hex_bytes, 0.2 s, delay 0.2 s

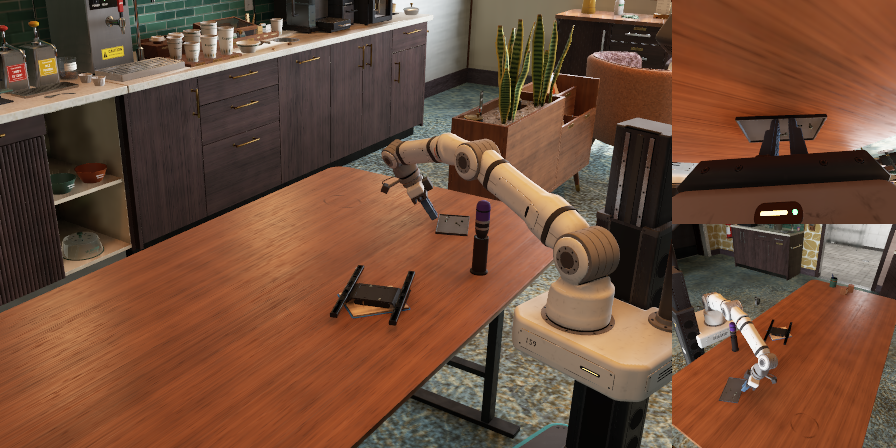R 297 897 2211, 53 85 -6, 11 0 99, 12. Base. Camera 930, 0 39 92, 100 0 0

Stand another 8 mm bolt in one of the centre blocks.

7867FA83C69A745620E5A800800800
